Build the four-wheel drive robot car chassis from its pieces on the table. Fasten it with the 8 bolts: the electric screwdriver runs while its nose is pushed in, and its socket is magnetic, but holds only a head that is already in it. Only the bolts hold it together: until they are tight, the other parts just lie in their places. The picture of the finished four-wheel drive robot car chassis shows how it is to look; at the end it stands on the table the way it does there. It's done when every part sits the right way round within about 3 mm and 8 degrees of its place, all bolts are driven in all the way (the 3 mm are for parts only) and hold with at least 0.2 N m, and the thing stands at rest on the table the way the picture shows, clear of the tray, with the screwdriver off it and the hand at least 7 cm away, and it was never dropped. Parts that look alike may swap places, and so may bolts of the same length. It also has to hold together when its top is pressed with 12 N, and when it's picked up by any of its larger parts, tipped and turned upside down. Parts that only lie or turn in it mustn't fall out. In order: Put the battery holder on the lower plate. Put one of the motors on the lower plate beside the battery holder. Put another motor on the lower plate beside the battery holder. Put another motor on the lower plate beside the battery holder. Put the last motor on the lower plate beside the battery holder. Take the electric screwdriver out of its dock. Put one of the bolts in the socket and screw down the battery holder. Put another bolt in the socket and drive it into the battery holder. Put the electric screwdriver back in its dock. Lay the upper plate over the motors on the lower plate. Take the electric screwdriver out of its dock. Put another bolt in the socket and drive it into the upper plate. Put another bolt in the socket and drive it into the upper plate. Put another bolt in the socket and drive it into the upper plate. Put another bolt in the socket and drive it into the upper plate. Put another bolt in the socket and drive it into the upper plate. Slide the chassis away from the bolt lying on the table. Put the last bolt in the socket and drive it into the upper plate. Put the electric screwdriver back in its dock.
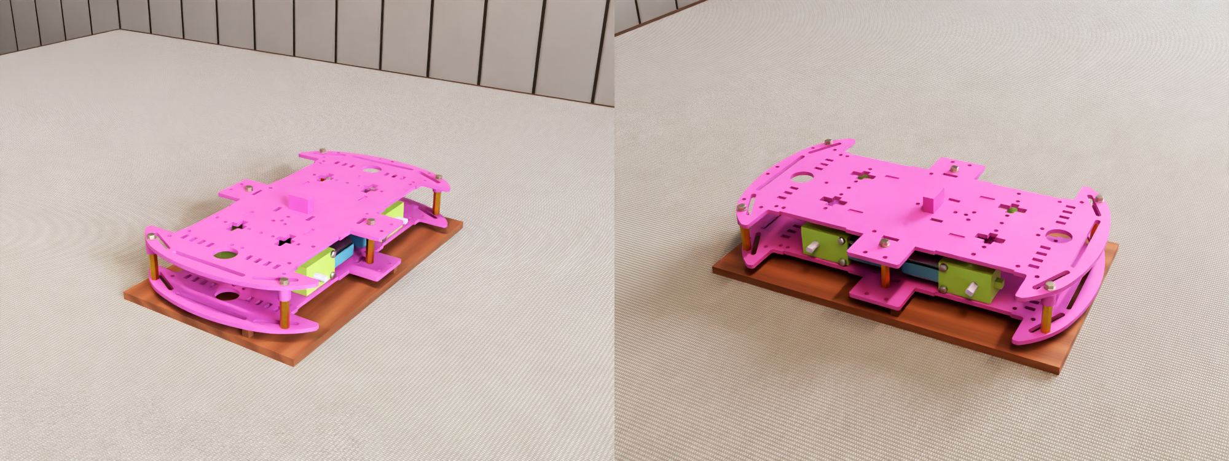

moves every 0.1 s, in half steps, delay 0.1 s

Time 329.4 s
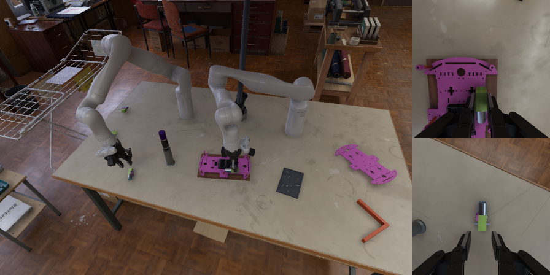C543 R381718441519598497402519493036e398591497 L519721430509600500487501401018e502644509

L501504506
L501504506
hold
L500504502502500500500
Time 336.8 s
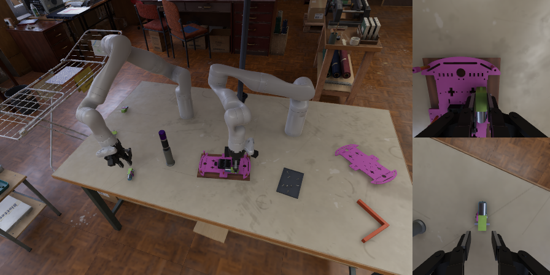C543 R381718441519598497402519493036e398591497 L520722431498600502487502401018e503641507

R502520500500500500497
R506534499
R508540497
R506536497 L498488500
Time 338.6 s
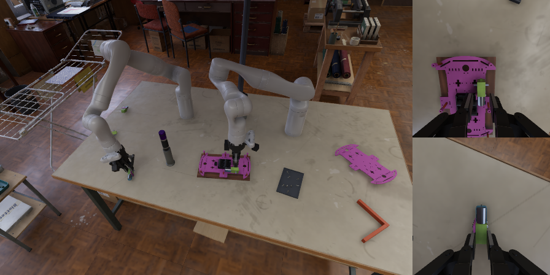C543 R382728440519598496402518494018e396595494 L520711431498600502487501401029e505634507

R500480500
R500462498
R500450498
R500456500
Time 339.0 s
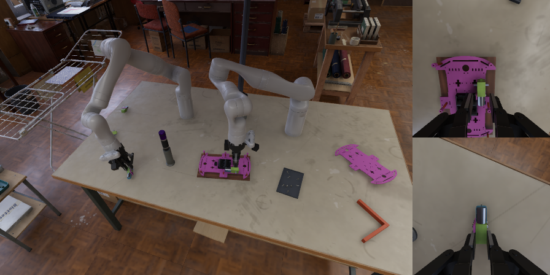C543 R382724440519598496402518494018e397593495 L520711431498600502487501401029e505634507

R500466500
R500484500
R500492498
hold
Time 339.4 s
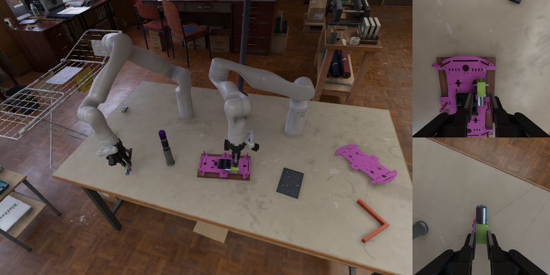C543 R382717440519598496402518494018e399590497 L520711431498600502487501401029e505634507

hold
hold
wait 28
R504496498500498500500 L502496500500504500500
R514492495500494500500 L506490499500508500500
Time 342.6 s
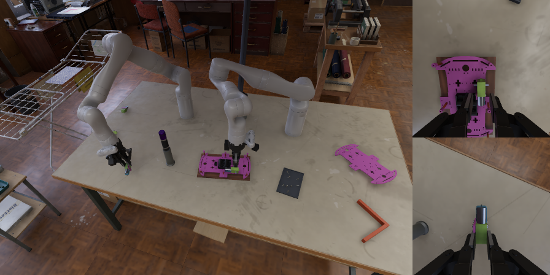C543 R382717440519598496402518494018e399590497 L520711431498600502487501401029e505634507

R531484487500488500500 L512478497500516500500
R551478481500482502500 L520466496500526500500
R568472474500476504500 L528452493500538500500
R584466470502470504500 L535442493500548500500e537406491
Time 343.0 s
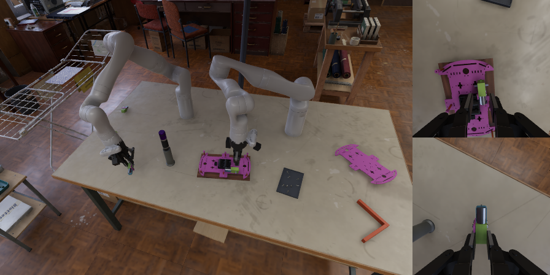C543 R388714438519598497403518486018e402588496 L522707430498600502476501403029e506629507

R593462467502466504500 L539436490500556498500e561368490
R600462469501464506500 L543432490500560498500e581352491
R602470473501464506500 L545440490500562498500e595358487
R606480476500462504500 L547452490500564498500e605368480
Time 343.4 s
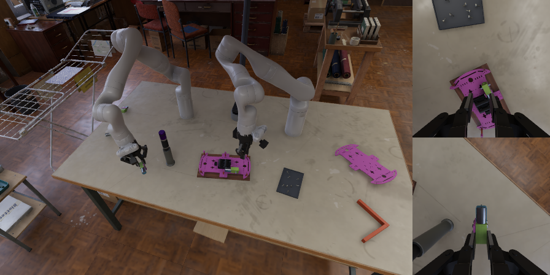C543 R407707431515599502408515464018e413585493 L530694428499600503440502420029e517605504

R607490482500462504500 L547470492498564498500e610384474
R607494486498462504500 L545480490498564500500e612398470
R610496490498462504500 L545490490498564498500e611414462
R610498494498462504500 L543494490498564498500e609428458
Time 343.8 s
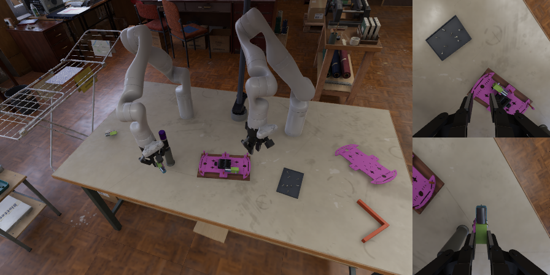C543 R429704427511599505421512440018e425583490 L540687424500600502411501455029e540580498

R610500500499462506500 L545498492498562500500e604442456
R609502504497460506500 L545500490498562500500e598454457
R609506510496460504500 L545504490498564500500e589464460
R606510514496460504500 L545508490498564500500e579474463
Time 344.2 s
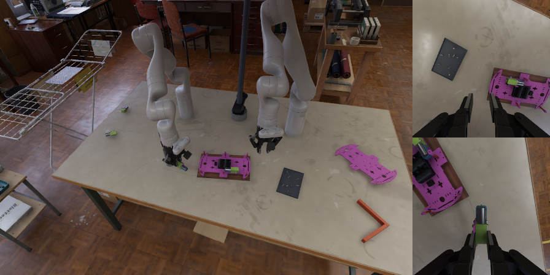C543 R452704427505600507441508420018e436582488 L548687422501600501400501500029e562567489

R606512518496462504500 L545512490498562500500e571480463
R606512518496462504500 L545516492500560500500e561486464
R596516521496466504500 L545518492500558500500e555490467
R580526521496470504500 L543518492500558500500e551492469
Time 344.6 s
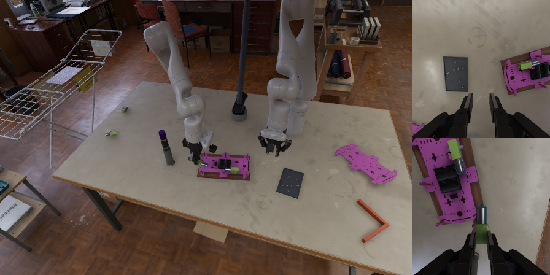C543 R475706430500600505466505406018e448582486 L556689419502600500411501545029e577563481

R558538517498478502500 L539516492498556500500
R533548509500488500500 L535514493498550500500e531498483
R512546503 L530510495500540500500
R502540502 L520506496500526502500
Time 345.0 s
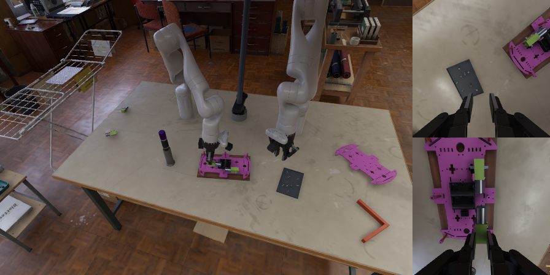C543 R488714433497600503482503402018e456585483 L564693418502600499436502577029e585562476

R500526500 L512504499500516500500
R500512500
R500504500
hold
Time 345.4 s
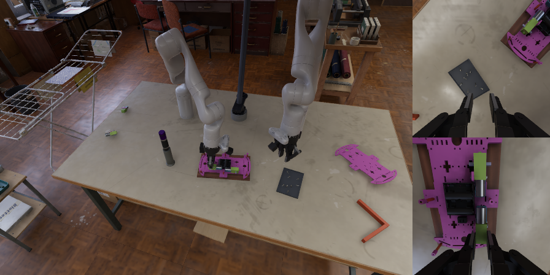C543 R488720434497600504482503402018e457587481 L566694418501600499448502585029e587562475

hold
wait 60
R502502500500498502500
R502506500
R504512500500500504500
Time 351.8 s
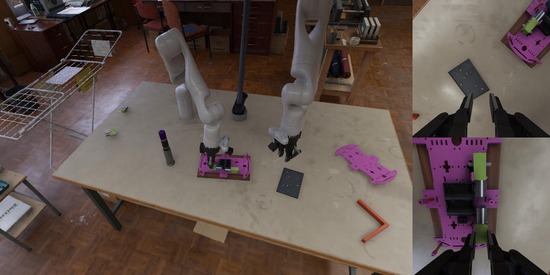C543 R488720434497600503482503402018e457587481 L566694418502600499447502585029e587562475

R502514498
R504512500500500502500
R500508500
R502506500
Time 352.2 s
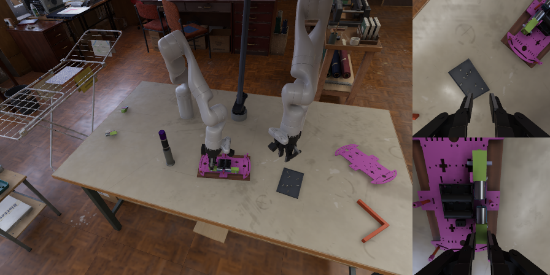C543 R489723433495600504482503402018e460589479 L566694418502600499447502585029e587562475

hold
R500502502
hold
R500502504
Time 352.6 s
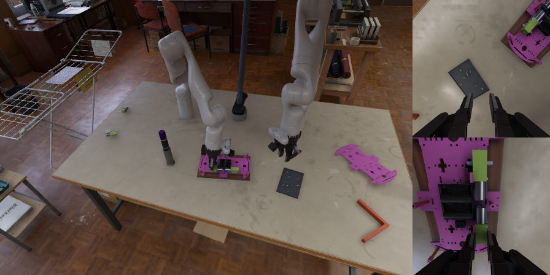C543 R489723433495600504482503402018e460589479 L566694418502600499447502585029e587562475

R500502504
hold
R500502504
hold
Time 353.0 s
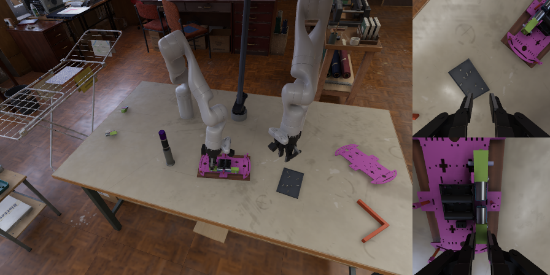C543 R489723434495600503482502402018e460589479 L566694418502600499447502585029e587562475

hold
R502502500500500498500
hold
R502502500500500498500
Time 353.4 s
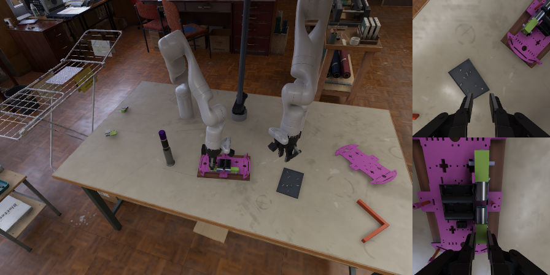C543 R489723434496600503482502402018e460589479 L566694418502600499447502585029e587562475

R502498498
R502498498500500496500
hold
R504500500499500494500
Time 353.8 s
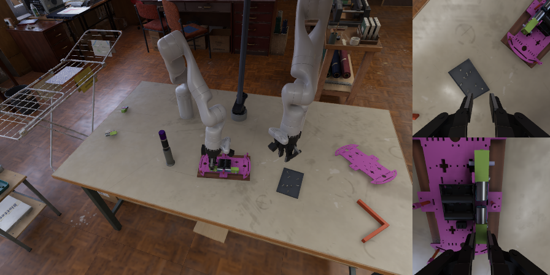C543 R489724434497600503482503402018e459589479 L566694418502600499447502585029e587562475

R502500500499500494500
R500500500499500494500
R498500500497500494500
R498502500499500494500
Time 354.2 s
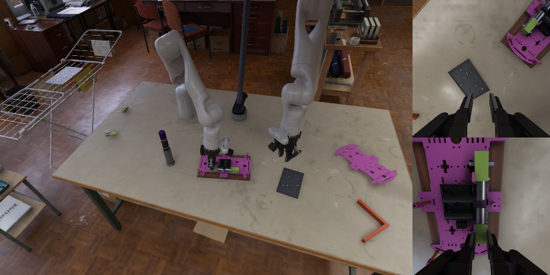C543 R489724434500600503482503402018e457589479 L566694418501600499447502585029e587562475

R496502500499500494500
R496502500500500496500
R496502500500500496500
hold
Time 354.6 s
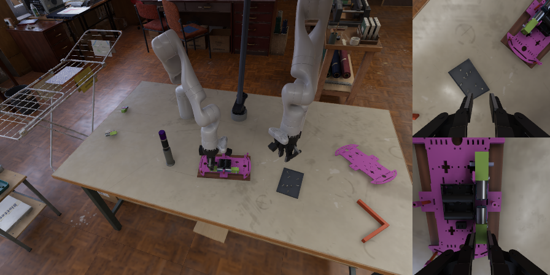C543 R489724434504600502483503402018e454588480 L566694418501600499447502585029e587562475

R498502500
R498502500500500500500
hold
hold
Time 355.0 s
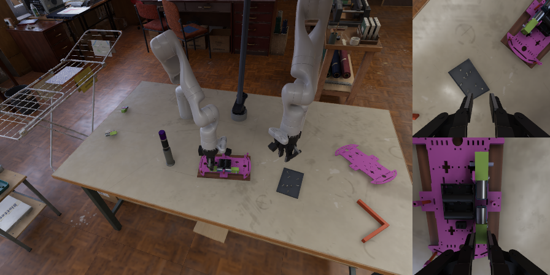C543 R489724434506600502483503402018e452588479 L566694418502600499447502585029e587562475

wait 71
R500502500500500500514
R500500500500500500510
hold
hold
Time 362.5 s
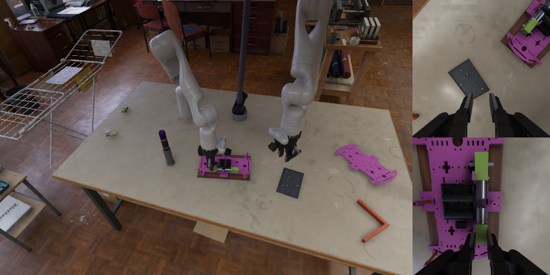C543 R489724434506600502483503402018e452588479 L566694418502600499447502585029e587562475

R504496500
R502486500
R502470500
R500452498
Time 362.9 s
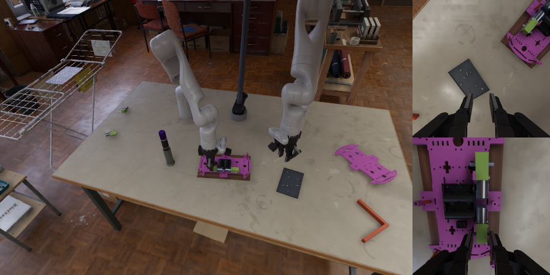C543 R489723434506600502483503402028e452588480 L566694418502600499447502585029e587562475

R498440496500502500500
R479442486500510500505
R457452474500518500503
R430466458500528500500
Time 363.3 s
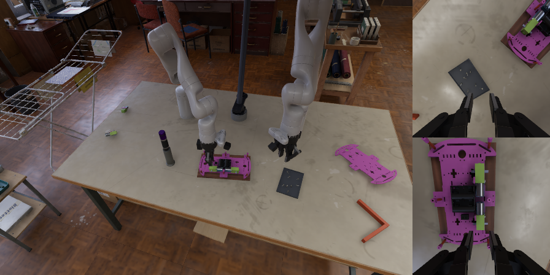C543 R487712433506600501480503402028e450583485 L566694418502600499447502585029e587562475

R413476450500534498500
R401488449502538498500
R399494453502540498500
R398498457500540500500
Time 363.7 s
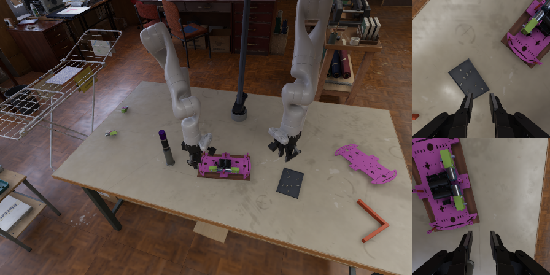C543 R470707423507600500458503409031e442583486 L566694418502600499447502585029e587562475

R394500461498538500503
R393502470498536500500
R389500476500536500504
R390498482500538498500
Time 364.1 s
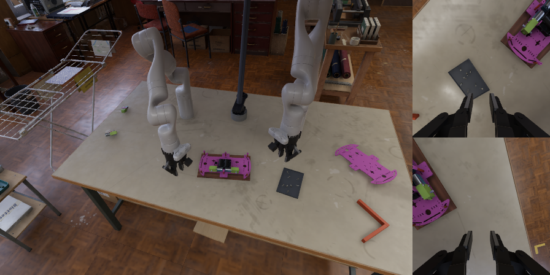C543 R448707415507600498434503425035e434585484 L566694418501600499447502585029e587562475

R390500488498538498500
R391502496498538500500
R396500501498536500500
R392500510500536500506
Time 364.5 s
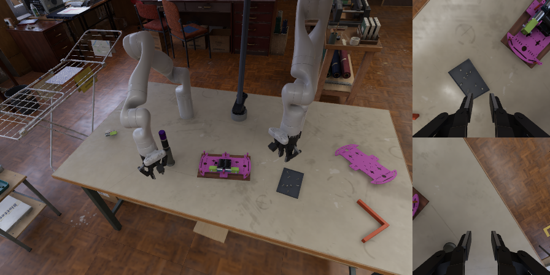C543 R425706413507600495416503446035e425587485 L566694418501600499447502585029e587562475

R389500516500536500504
R392500524498536500500
R392498530498536500500
R395498538498536500500
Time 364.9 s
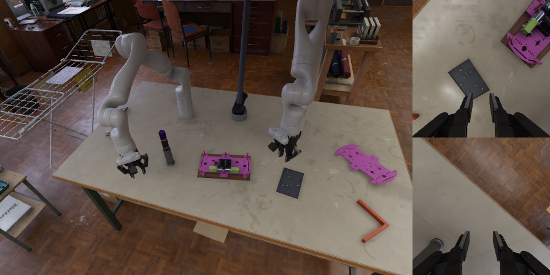C543 R402706416505600493405503470040e416588488 L566694418501600499447502585029e587562475

R398498545498536500500
R402498553500536500500
R403498557500536500500
R409500561498536500505
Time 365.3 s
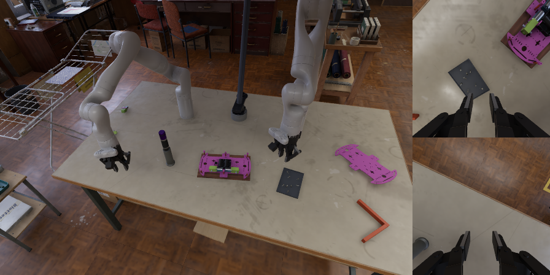C543 R380706425503600491400503496039e408587493 L566694418501600499447502585029e587562475

R414500568498536500500
R420498574500536500500
R421498576500536502503
R427500583498536502500
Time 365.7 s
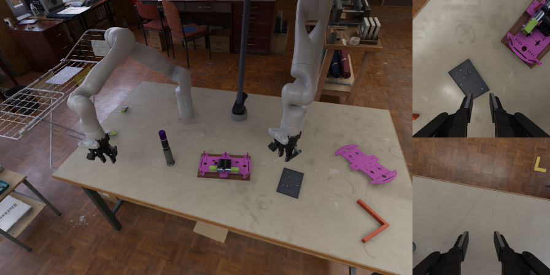C543 R362706439501599490403503522044e402586500 L566694418501600499447502585029e587562475

R434498586498536500500
R440498592500536500500
R444500593500536500500
R449500597500536502500
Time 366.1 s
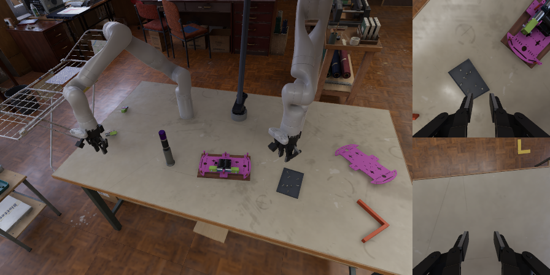C543 R347706458498599490412503547044e398583509 L566694418501600499447502585029e587562475

R455500603500536500500
R463500602498536500500
R466502608498538502500
R474506607500538502500
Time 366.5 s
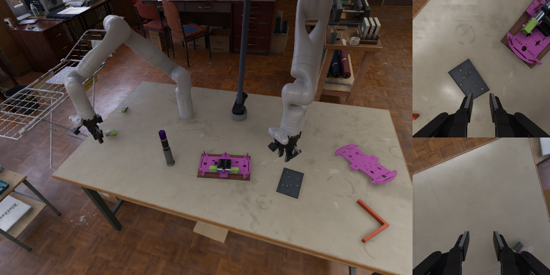C543 R337706479494599490427503569042e396579518 L566694418501600499447502585029e587562475

R478508608500536502500
R484514608500536500500
R489520601500536500500
R491536577500528500500
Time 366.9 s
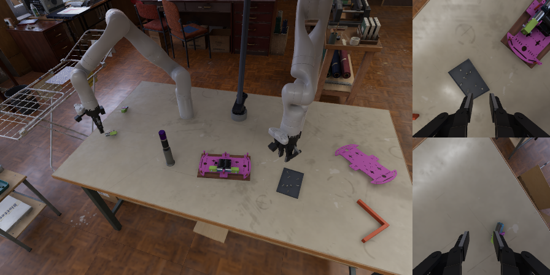C543 R333708502491599491449503586042e396576526 L566694418501600499447502585029e587562475

R495550551500518500500
R498548524
R499532510
R498516500500500502500
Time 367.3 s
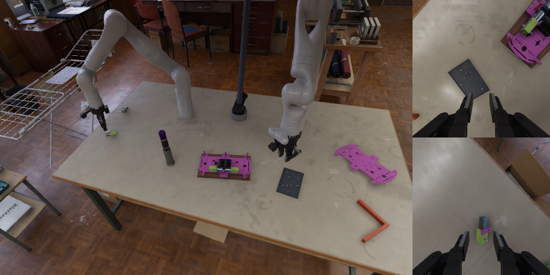C543 R331716514490599493462503592042e391579529 L566694418501600499447502585029e587562475

hold
hold
hold
hold
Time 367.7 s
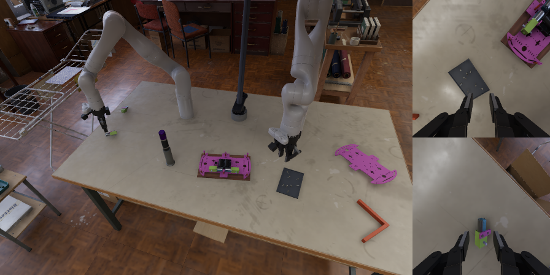C543 R331718514490599493462503592042e390579529 L566694418502600499447502585029e587562475

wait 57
R500500500500500500497
R498508500500502498500
R498520500502502498494
R496534500502504498500
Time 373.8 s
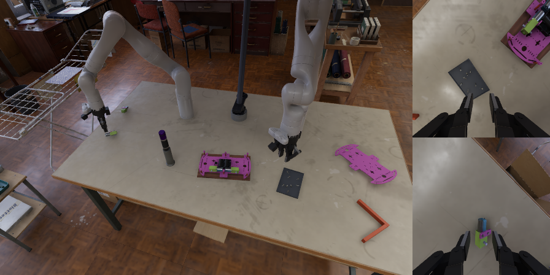C543 R331719514490599493462503593039e390580528 L566694418502600499447502585029e587562475

R494540499502506498500
R494538499502506498500
R498530498500504498500
R498518500
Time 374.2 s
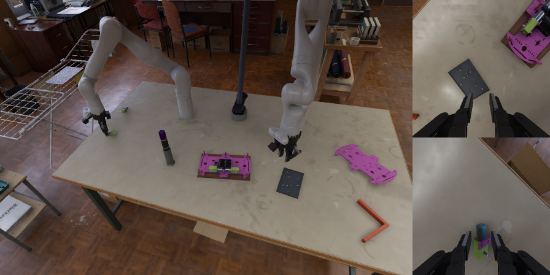C543 R330726514492599495466502594035e385585526 L566694418502600499447502585029e587562475

R498508502500502500503
R500500500500500500503
R500498500500500500503
R500498500500500500494
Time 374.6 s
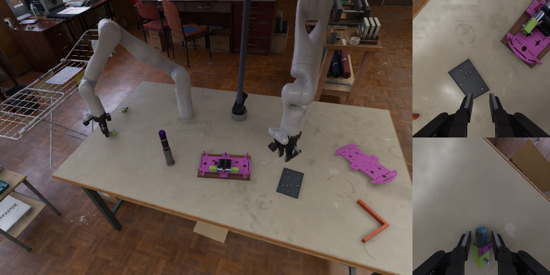C543 R330729514492600494467503594039e383586525 L566694418502600499447502585029e587562475

R500500500500500500470
hold
R500500500
hold
